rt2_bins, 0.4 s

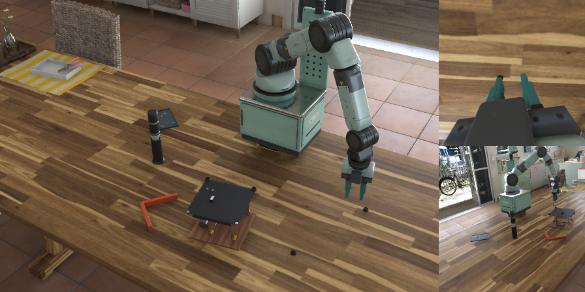R 219 386 86, 0 0 -100, 24 -97 0, 35. Camera 1577 808 1263, -67 -47 -58, -55 83 -4

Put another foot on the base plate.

0 108 151 98 128 127 143 169
